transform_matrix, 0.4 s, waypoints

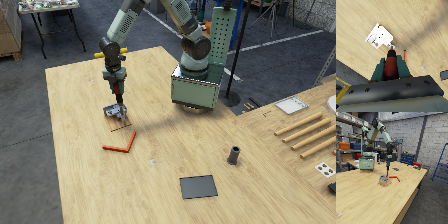R 308 -328 233, -2 0 -100, -20 98 0, 31. Camera 1030 166 841, -71 -24 -66, -32 95 1
matrix: -0.980 -0.200 -0.025 0.308 -0.200 0.980 -0.003 -0.328 0.025 0.002 -1.000 0.233; gripper: 0.031

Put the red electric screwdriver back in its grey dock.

matrix: -0.980 -0.199 -0.023 0.308 -0.199 0.980 -0.005 -0.327 0.023 0.000 -1.000 0.228; gripper: 0.000
